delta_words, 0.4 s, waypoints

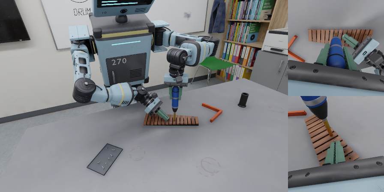R 92 542 696, 69 58 -43, -52 0 -85, 2. L 135 397 679, 0 100 1, -96 0 28, 34. Base. Camera 585, -3 49 87, 100 7 0

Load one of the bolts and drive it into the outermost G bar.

R left 1 down 5 tipleft 1 close 2 L down 5 tipaway 0 close 14 B500500500
